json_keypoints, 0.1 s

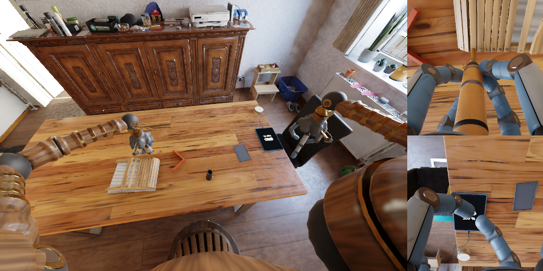R 518 -632 318, 0 -1 -100, 70 71 0, 9, tips 0 -15 163, 146 0 158, 0 14 163, -146 0 158. L 669 287 177, 2 0 -100, -63 78 -1, 17, tips 0 21 177, 18 -18 176, -12 -15 175, -15 11 176. Base. Camera 111 -13 991, 61 -9 -79, -14 -99 0
{"right": {"points": [517.3, -630.6, 438.2, 507.5, -642.0, 318.2, 528.1, -621.1, 318.1], "thumb": [0.0, -14.6, 163.3], "index": [145.8, 0.0, 157.6], "middle": [0.4, 14.4, 162.8], "ring": [-145.7, 0.1, 157.8]}, "left": {"points": [666.5, 287.0, 296.8, 657.2, 301.4, 176.6, 680.3, 272.9, 177.0], "thumb": [0.0, 21.2, 177.5], "index": [18.4, -17.8, 176.0], "middle": [-12.5, -15.1, 174.7], "ring": [-14.5, 11.1, 175.8]}, "base": [0.0, 0.0, 0.000]}

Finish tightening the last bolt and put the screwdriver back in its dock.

{"right": {"points": [517.3, -630.6, 438.1, 507.4, -642.1, 318.2, 528.3, -621.0, 318.1], "index": [145.4, 0.0, 157.8], "middle": [0.4, 14.7, 163.0], "ring": [-145.6, 0.1, 157.9]}, "left": {"points": [665.7, 286.3, 297.2, 660.8, 295.2, 177.1, 674.9, 277.8, 177.3], "thumb": [2.0, 15.2, 174.5], "index": [8.4, -6.8, 172.0], "middle": [-7.5, -10.1, 172.7], "ring": [-7.5, 7.1, 172.8]}}
